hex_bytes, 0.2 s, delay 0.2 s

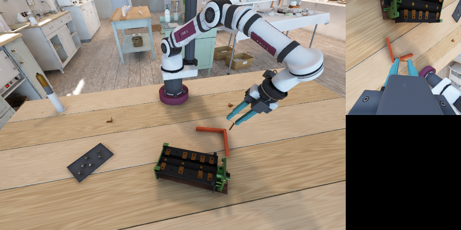R 195 381 397, -40 89 23, -82 -46 34, 24. Camera 539, -3 66 75, 100 4 0

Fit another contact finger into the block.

99E99B88374082A4B9C6D
